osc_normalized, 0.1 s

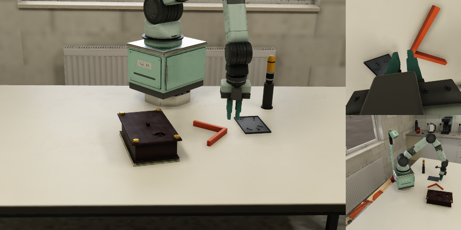R 430 -136 90, -7 9 -99, -74 -67 0, 17. Camera 1315 -1418 710, -62 69 -38, 74 68 2

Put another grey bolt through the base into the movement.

[0.038, 0.123, -0.012, 0.041, 0.043, 0.096, 0.63]
